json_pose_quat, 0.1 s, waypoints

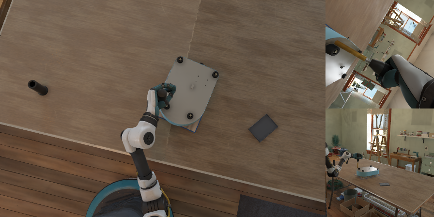R 552 -428 238, 22 -95 -20, 97 24 -5, 0, tips 15 44 122, 21 50 125, 4 46 123, -13 47 121, -27 53 109. Base. Camera 307 -311 1259, 18 -6 -98, -30 -95 0
{"arm": {"position": [0.552, -0.428, 0.238], "rotation": [0.486, 0.467, 0.619, -0.403], "gripper": 0.000, "thumb": [0.015, 0.044, 0.122], "index": [0.021, 0.050, 0.125], "middle": [0.004, 0.046, 0.123], "ring": [-0.013, 0.047, 0.121], "little": [-0.027, 0.053, 0.109]}, "base": [0.000, 0.000, 0.000]}

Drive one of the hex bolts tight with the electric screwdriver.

{"arm": {"position": [0.551, -0.429, 0.253], "rotation": [0.486, 0.472, 0.619, -0.398], "thumb": [0.024, 0.061, 0.115], "index": [0.019, 0.025, 0.112], "middle": [0.005, 0.043, 0.121], "little": [-0.027, 0.052, 0.109]}}
